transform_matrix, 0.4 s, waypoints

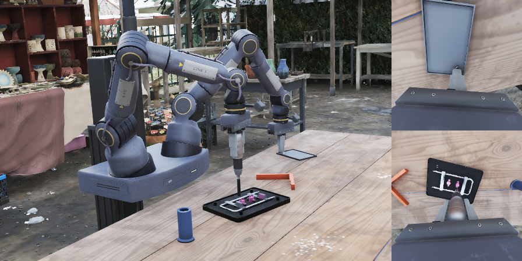R 464 -88 182, 1 0 -100, 5 -100 0, 35. L 299 536 21, 0 -1 -100, -38 -92 0, 0. Base. Camera 1277 -1398 583, -58 79 -21, 81 58 -6
right matrix: 0.999 0.054 0.006 0.464 0.054 -0.999 -0.004 -0.088 0.006 0.004 -1.000 0.182; gripper: 0.035
left matrix: 0.925 -0.381 0.001 0.299 -0.381 -0.925 -0.005 0.536 0.003 0.005 -1.000 0.021; gripper: 0.000
base: 0.000 0.000 0.000

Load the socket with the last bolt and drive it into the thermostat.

right matrix: 1.000 0.005 0.005 0.465 0.005 -1.000 -0.006 -0.088 0.005 0.006 -1.000 0.201; gripper: 0.000
left matrix: 0.924 -0.381 0.001 0.307 -0.381 -0.924 -0.005 0.533 0.003 0.005 -1.000 0.021
